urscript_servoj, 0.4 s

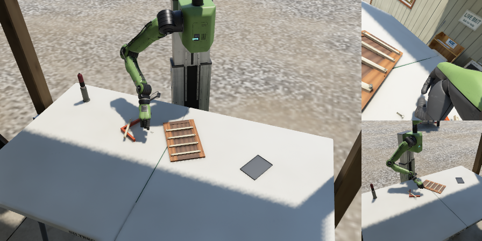R joints -36 40 116 -33 46, 344 -328 52, 20 -1 -98, 97 -13 20, 2, tips 17 35 106, 18 59 108, 6 43 74, -10 40 66. Torso joints 764. Base. Camera 1632 -344 1197, -75 12 -65, 16 99 -1
servoj([-0.6283, 0.7068, 2.0198, -0.5810, 0.8035])
rq_move(250)
set_thumb([0.017, 0.035, 0.106])
set_index([0.018, 0.059, 0.108])
set_middle([0.006, 0.043, 0.074])
set_ring([-0.010, 0.040, 0.066])
set_torso([0.764])
set_base([0.000, 0.000, 0.0000])

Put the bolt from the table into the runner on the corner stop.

servoj([-0.6459, 0.6704, 1.9883, -0.6198, 1.0037])
set_index([0.018, 0.059, 0.107])
set_base([0.000, 0.000, 0.0005])
